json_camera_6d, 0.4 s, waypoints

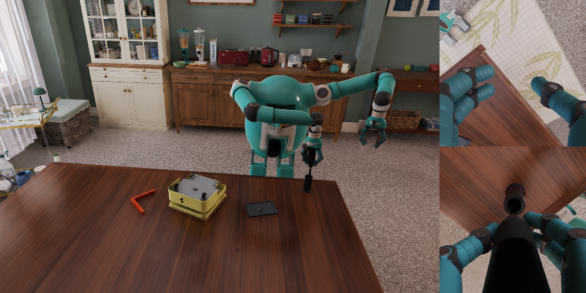R 469 80 1485, 4 89 45, -67 -31 67, 23, tips 0 -21 145, 12 19 146, -12 19 146. L 763 -16 1466, -1 89 45, 70 32 -63, 39, tips 0 29 145, 12 -28 147, -12 -28 146. Base. Camera 922, 1 -89 -46
{"right": {"position": [0.469, 0.080, 1.485], "rotation": [-0.741, 0.332, -0.584, -0.670, -0.310, 0.674], "gripper": 0.023, "thumb": [0.000, -0.021, 0.145], "index": [0.012, 0.019, 0.146], "middle": [-0.012, 0.019, 0.146]}, "left": {"position": [0.763, -0.016, 1.466], "rotation": [0.709, -0.308, 0.634, 0.705, 0.324, -0.631], "gripper": 0.039, "thumb": [0.000, 0.029, 0.145], "index": [0.012, -0.028, 0.147], "middle": [-0.012, -0.028, 0.146]}, "base": [0.000, 0.000, 0.000]}

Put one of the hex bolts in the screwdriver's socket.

{"right": {"position": [0.469, 0.043, 1.467], "rotation": [-0.740, 0.333, -0.584, -0.671, -0.313, 0.673], "gripper": 0.008, "thumb": [0.000, 0.011, 0.129], "index": [0.012, -0.005, 0.135], "middle": [-0.012, -0.005, 0.136]}, "left": {"position": [0.763, -0.015, 1.466], "rotation": [0.709, -0.309, 0.633, 0.705, 0.325, -0.631], "gripper": 0.039, "thumb": [0.000, 0.029, 0.145], "index": [0.012, -0.028, 0.147], "middle": [-0.012, -0.028, 0.146]}, "base": [0.000, 0.000, 0.000]}
